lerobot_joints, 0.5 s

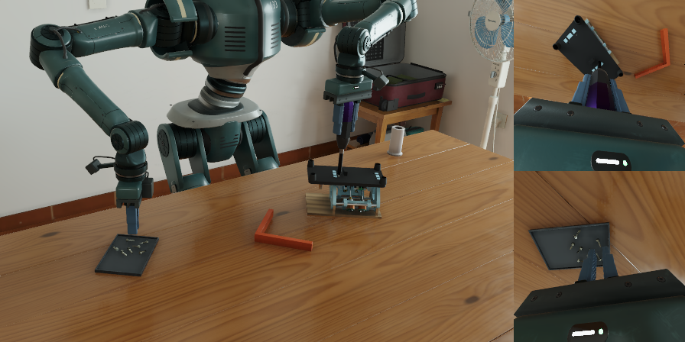R joints 74 83 -102 100 -98 63 142, 362 -466 42, 0 -1 -100, -85 53 0, 13. L joints 104 18 -105 91 -76 80 70, 463 40 220, -1 0 -100, 0 -100 0, 32. Torso joints 395. Base. Camera 1435 -905 688, -74 53 -40, 57 82 4
{"right_j1.pos": 74.2, "right_j2.pos": 82.6, "right_j3.pos": -102.5, "right_j4.pos": 99.9, "right_j5.pos": -97.8, "right_j6.pos": 62.7, "right_j7.pos": 141.5, "right_grip.pos": 11, "left_j1.pos": 104.2, "left_j2.pos": 18.5, "left_j3.pos": -105.4, "left_j4.pos": 91.0, "left_j5.pos": -76.3, "left_j6.pos": 79.6, "left_j7.pos": 69.5, "left_grip.pos": 29, "t1.pos": 395.4, "forward.pos": 0.0, "left.pos": 0.0, "turn_left.pos": 0.0}

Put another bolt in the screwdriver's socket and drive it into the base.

{"right_j1.pos": 71.4, "right_j2.pos": 80.8, "right_j3.pos": -103.5, "right_j4.pos": 97.4, "right_j5.pos": -97.8, "right_j6.pos": 58.7, "right_j7.pos": 141.9, "right_grip.pos": 8, "left_j1.pos": 104.3, "left_j2.pos": 18.7, "left_j3.pos": -105.4, "left_j4.pos": 91.3, "left_j5.pos": -76.6, "left_j6.pos": 79.2, "left_j7.pos": 69.7, "left_grip.pos": 0, "t1.pos": 395.5, "forward.pos": -0.1, "left.pos": 0.2, "turn_left.pos": 0.0}
